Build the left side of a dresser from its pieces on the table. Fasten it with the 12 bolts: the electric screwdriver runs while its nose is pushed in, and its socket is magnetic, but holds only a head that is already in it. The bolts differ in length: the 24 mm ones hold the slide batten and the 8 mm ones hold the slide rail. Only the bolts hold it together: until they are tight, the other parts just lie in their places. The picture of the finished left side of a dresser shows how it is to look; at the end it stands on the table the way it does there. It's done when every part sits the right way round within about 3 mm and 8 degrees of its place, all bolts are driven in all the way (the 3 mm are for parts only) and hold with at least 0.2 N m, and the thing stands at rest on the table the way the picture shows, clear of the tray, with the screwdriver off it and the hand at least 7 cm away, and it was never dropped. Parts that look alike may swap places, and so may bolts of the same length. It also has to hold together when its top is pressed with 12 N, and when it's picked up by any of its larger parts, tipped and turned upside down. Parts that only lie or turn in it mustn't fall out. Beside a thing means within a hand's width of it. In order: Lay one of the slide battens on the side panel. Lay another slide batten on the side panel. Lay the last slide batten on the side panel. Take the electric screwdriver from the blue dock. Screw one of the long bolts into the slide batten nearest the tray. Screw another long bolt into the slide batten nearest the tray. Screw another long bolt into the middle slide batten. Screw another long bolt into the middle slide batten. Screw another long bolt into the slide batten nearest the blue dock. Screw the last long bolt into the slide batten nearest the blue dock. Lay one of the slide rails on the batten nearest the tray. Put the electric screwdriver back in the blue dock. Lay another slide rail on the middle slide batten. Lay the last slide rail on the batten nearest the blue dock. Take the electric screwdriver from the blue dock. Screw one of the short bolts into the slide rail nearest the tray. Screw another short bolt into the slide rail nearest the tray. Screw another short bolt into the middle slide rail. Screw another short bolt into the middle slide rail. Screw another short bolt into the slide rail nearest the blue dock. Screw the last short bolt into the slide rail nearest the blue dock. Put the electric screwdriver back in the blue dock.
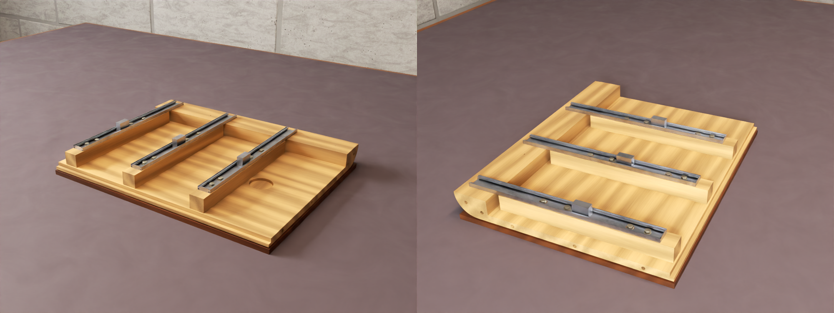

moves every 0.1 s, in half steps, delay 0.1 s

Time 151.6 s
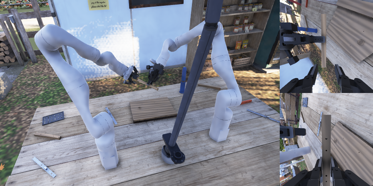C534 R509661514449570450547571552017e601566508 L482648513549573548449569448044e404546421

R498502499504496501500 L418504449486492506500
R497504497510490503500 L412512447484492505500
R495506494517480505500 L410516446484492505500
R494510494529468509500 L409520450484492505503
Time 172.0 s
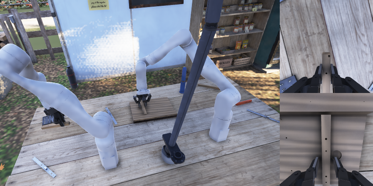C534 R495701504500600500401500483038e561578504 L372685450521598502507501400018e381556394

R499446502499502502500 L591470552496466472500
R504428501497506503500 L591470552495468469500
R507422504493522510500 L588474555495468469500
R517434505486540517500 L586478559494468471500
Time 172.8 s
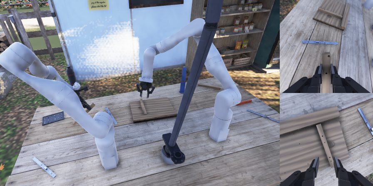C534 R500680506480598492405483527038e586562501 L410674473557581511548478415018e378560405

R526484510474558523500 L589482551485474468500
R525482508470556522500 L586480552485474468500
R525482508468554523500 L586482552483474467500
R527484513466552523500 L589484555481476467500
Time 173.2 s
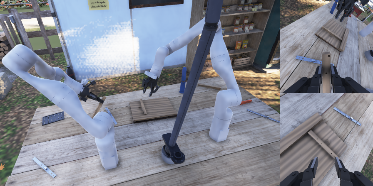C534 R505676508460590486429478567044e604560503 L429670485572568515556456430018e375565414

R526484510462550522500 L592486554479478466500
R527484508458550520500 L592486554479480466500
R527484508456546520500 L590488554479480466500
R525486508454544519500 L588490553477482466500
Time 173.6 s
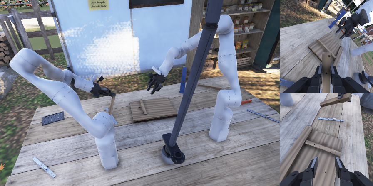C534 R511672510441578482462493592044e624566507 L449667497584551518552433447018e371574426

R525486508452542519500 L586488554475484467500
R527488506450540520500 L586484554475486467500
R526488510446538519500 L586486554475488465500
R525490508444534518500 L588492553475488465500
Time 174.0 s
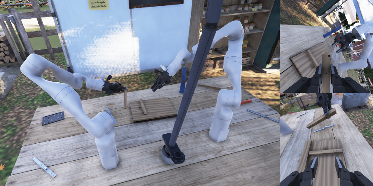C534 R517669512425562478491524597044e643579512 L468664508593532519537413467018e369588441

R525488508445530516500 L588494553473488466500
R527488508443528516500 L586490554473490466500
R525488508441526515500 L580492552475492467500
R525490508439522514500 L578494545477492468500
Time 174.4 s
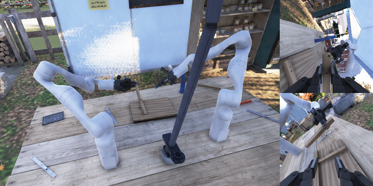C534 R523666514412540474508566574044e659595514 L489661521597509521512401490018e372605456

R525490508438518516500 L558496535483494476500
R527488508438516516500 L535498523490496486500
R525488508437514514500 L515500513495496494500
R520488509437512514500 L506500502499498497500
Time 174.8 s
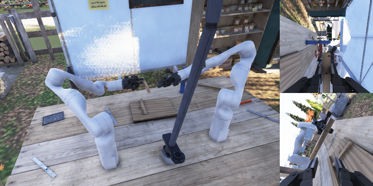C534 R528663515406520473507591541044e668611513 L498661526597500524500400499018e374615463

R503492505445510514500
R484494499455508511500
R461496490470504507500
R450498486486502504500
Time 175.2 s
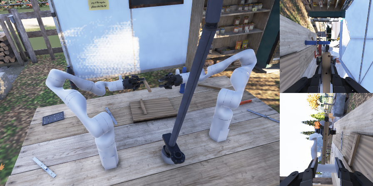C534 R525661516403501476500600502044e670623516 L498661526597499524499400500018e374616463

R452500485
R465500491
R480500496
hold
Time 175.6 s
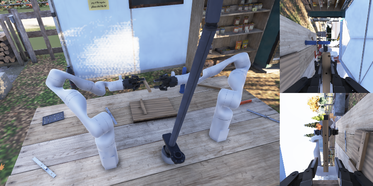C534 R518661514403499475500600500044e665627520 L498661526597499524499400500018e374616463

hold
hold
hold
R500500500
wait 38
R496500499
R490498497
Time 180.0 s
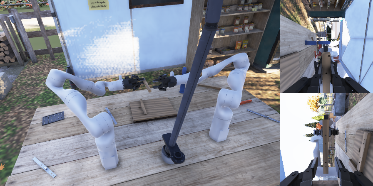C534 R517661514403500476500600500044e665628520 L498661526597499524499400500018e374616463

R481498494
R473500494
R466500494
R464498493
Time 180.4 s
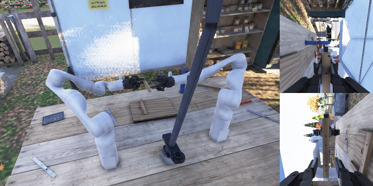C534 R512661512403500475500600500044e661630522 L498661526597499524499400500018e374616463

R466498494
R475498494
R484500497
R492500500
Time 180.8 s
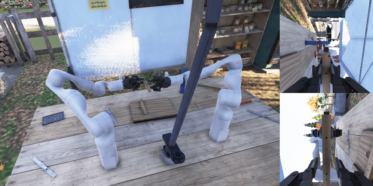C534 R506661511403500475500600500044e657632525 L498661526597499524499400499018e374616463

hold
hold
R502500501500500500460
R500500500500500500460
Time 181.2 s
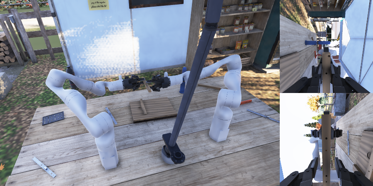C534 R506661511403500475500600500042e656633525 L498661526597499524499400500018e373616463

R500500500500500500460
R500500500500500500479
hold
hold
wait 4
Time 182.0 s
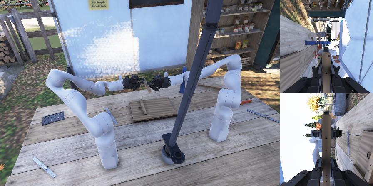C534 R506661511403500476500600500017e656633525 L498661526597499524499400499018e374616463

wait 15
L500500500500500500526
hold
hold
hold
hold
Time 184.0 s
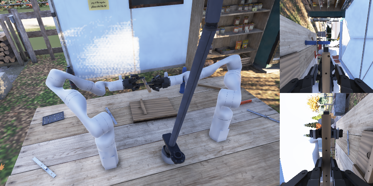C534 R506661511403500476500600500017e656633525 L498661526597499524499400499044e374616463

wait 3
L496500499
L486500498
L468500494
L449500490
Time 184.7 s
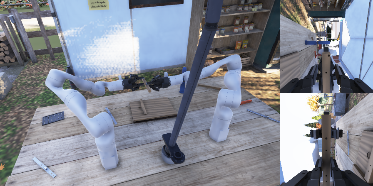C534 R506661511403500475500600500017e656632525 L496661526597499524499400499044e372615461

L436500484
L430500482
L426496481
L416492482
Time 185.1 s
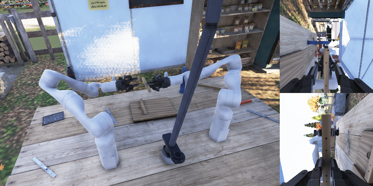C534 R506661511403500476500600500017e656633525 L482661523597499525500400500044e366611453

R500500500504500501500 L410488480
R502500501510500501500 L407488477
R503504499520500502500 L407492475
R504506499537498503500 L405494474
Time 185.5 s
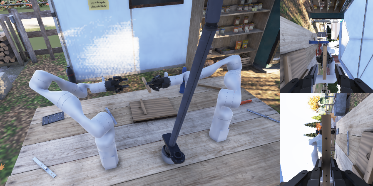C534 R506661511403500476499600506017e657633524 L462659518597500525500400500044e361607442

R504510499551496505500 L405498476
R506512500559496506500 L405502476
R507512498561494507500 L407508477
R509512499561494505500 L412512479
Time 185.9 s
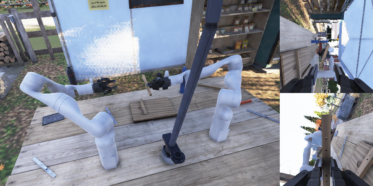C534 R507663511404506474494590543017e658633524 L442658512597500525500400499044e356606433

R509514499562492503500 L426514481
R509514497563490501500 L449510488
R507512498563490499500 L471506493
R508512500562488496500
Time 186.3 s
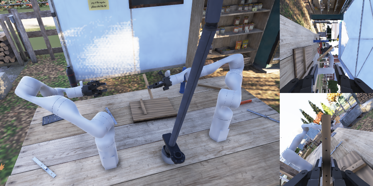C534 R509666510405516473488561579017e659627523 L428661509597500525500400500044e354609430

R507514498561484494500
R508516496559482491500
R507516498558480489500
R508516500557478486500
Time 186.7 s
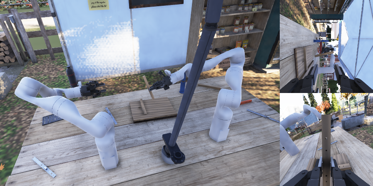C534 R511669510409533474479520596017e656613522 L427661508597499524499400499044e354609430

R507516498555474486500
R509516499555472484500
R509516499554470481500
R509516499551470478500
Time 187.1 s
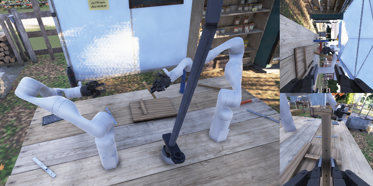C534 R512673510419553475461483590017e646594519 L427661509597499524499400499044e354609430

R509516497547466477500
R509514499545464476500
R508514500542462473500
R509516499539460470500
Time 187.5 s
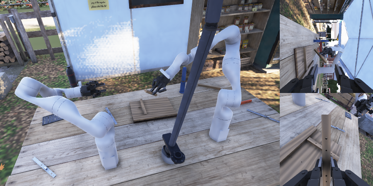C534 R514677510436573478436463567017e630575514 L427661509597499524499400499044e354609430

R511516499537458470500e403432463
R511514499533456468500
R509514499532454466500
R509514499528454463500
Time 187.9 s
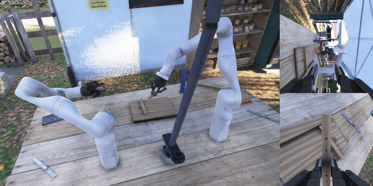C534 R517680510460590483411467532017e610564507 L427661509597499524500400499044e354609430

R509516499527456462500
R509520499526458464500
R507528498523460467500
R506540500518470476500
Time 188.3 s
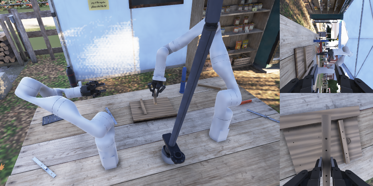C534 R519684509489599493401489496017e590562503 L427661509597499524500400499044e354609430

R506552500512482483500
R503558497507492492500
R499554497
R501544498500500500500
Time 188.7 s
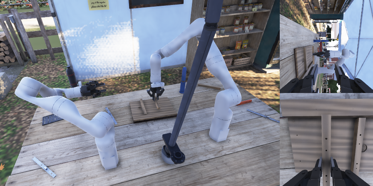C534 R519694509500600500401500483017e580567504 L427661509597499524500400499044e354609430

R498528499
R499512497
hold
hold
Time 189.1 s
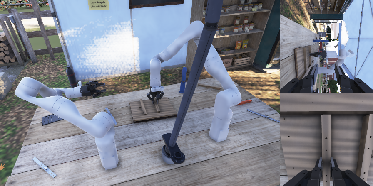C534 R519700509500600500401500483017e579569505 L427661509597499524500400499044e354609430

hold
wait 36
R498502499
R499504497
R499506497
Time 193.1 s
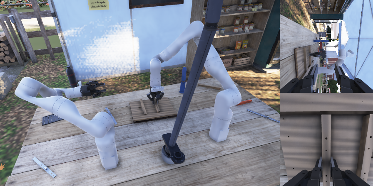C534 R519700509500600500401500484017e579569505 L427661509597499524499400499044e354609430

R501506498
hold
R500504500
hold
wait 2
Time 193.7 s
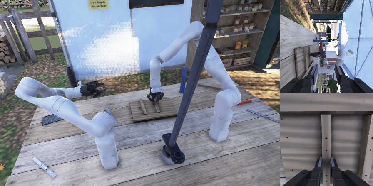C534 R519701509500600500401500483017e578569505 L427661509597499524499400499044e354609430

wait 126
R500502500500500500520
hold
hold
hold
hold
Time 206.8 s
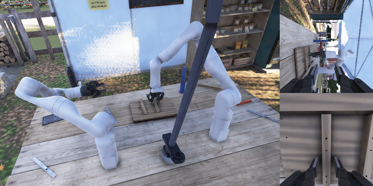C534 R519701509500600500401500483038e578569506 L427661509597499524499400499044e354609430

R500488500
R502474501
R504448501
R511430499500504500500
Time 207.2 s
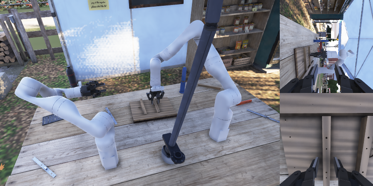C534 R520696509500600500401500483038e581566504 L427661509597499524499400499044e354609430

R530426497500514500500
R561440494498524499500
R587460492498534499500
R597478491500538500500
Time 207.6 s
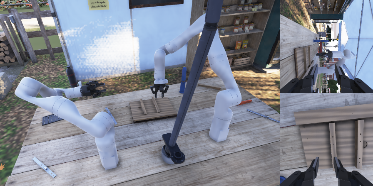C534 R531682508500600501400500500038e593555495 L427661509597499524499400499044e354610430

R605490491500542500500
R608490496500542500504
R607488500498544499500
R606488502498546499500
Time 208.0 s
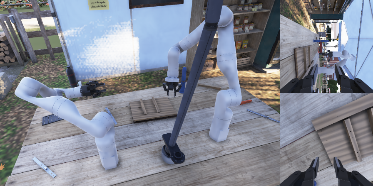C534 R554680507500600501405500531042e607546483 L427661509597499524499400499044e354610430

R606492510498546499500
R605496518500546500500
R605498527500548500500
R602498534500550500500
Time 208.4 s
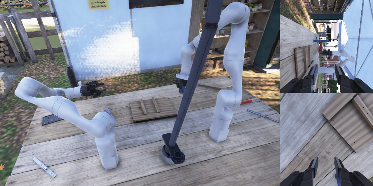C534 R577678510500600501422500562042e617542474 L427661509597499524499400499044e354610430

R599498544498552499500
R593500552498552499500
R586502559500550500500
R580504567500550500500
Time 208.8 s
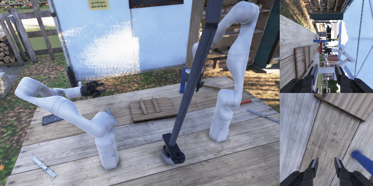C534 R597678521500600500451500587042e624542473 L427661509597499524499400499044e354609430

R573506573500550500500
R570510579501548498500
R563510585501546498500
R557512587500546500500
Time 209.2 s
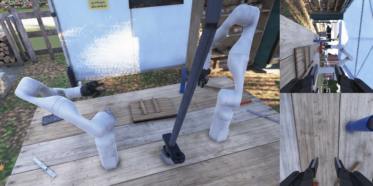C534 R612680538500600500486500599042e629548482 L427661509597499524500400499044e354609430

R551514590500544500500
R547514590501542498500
R540514592501542498500
R536516593501540498500
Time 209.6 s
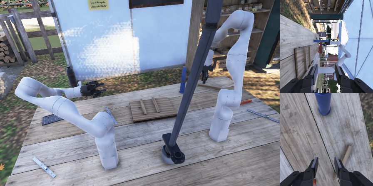C534 R622683558500600499519501598042e631557495 L427661509597499524500400499044e354609430

R532524585500536500500
R527532574502530501500
R520548550503520499500
R508560528503512499500
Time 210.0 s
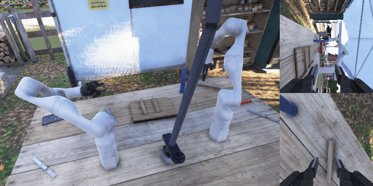C534 R628690573500600499541501591042e632568507 L427661509597499524500400499044e354609430

R503556511
R503540503
R499520502
hold
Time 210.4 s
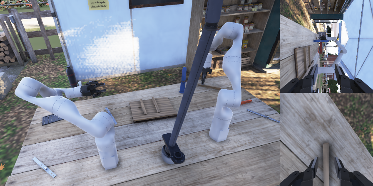C534 R629699575500600500543500590042e632573511 L427661509597499524500400499044e354609430

hold
hold
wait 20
R500502500
R500508500
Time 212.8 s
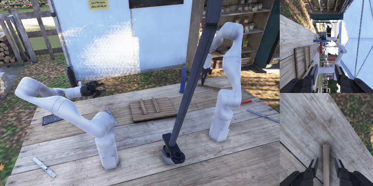C534 R629699575500600500543500590042e632573511 L427661509597499524499400499044e354609430

R500516500
R501524498
R500524500
R500520500
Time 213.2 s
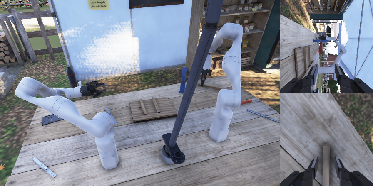C534 R629703575500600500543500590042e633575513 L427661509597499524499400499044e354609430

R499512502
hold
R500502500
R500500500500500500460
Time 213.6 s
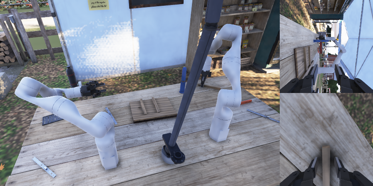C534 R629705575500600500543500590042e633576513 L427661509597499524499400499044e354609430

R500500500500500500460
R500500500500500500460
hold
R500500500500500500479
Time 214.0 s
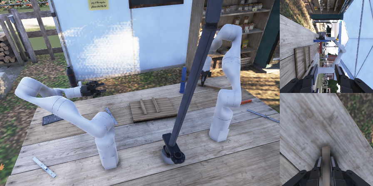C534 R629705575500600500543500590017e633576513 L427661509597499524499400499044e354609430

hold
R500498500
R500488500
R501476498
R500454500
